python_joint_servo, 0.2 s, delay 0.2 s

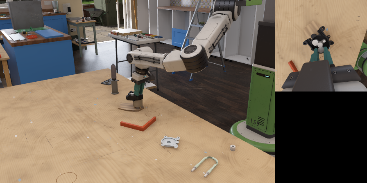R joints -29 64 101 103 -62 -73 -4, 694 -246 102, 6 -23 -97, -95 -30 1, 20. Torso joints 489. Base. Camera 1374 985 645, -45 -82 -36, -87 49 -4
arm.servo_j([-0.514, 1.112, 1.756, 1.794, -1.077, -1.272, -0.074])
arm.gripper.move(0.020)
torso.move(0.489)
base.move(0.000, 0.000, 0.000)

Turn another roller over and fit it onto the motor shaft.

arm.servo_j([-0.343, 1.171, 1.744, 1.661, -1.156, -1.434, -0.115])
arm.gripper.move(0.035)
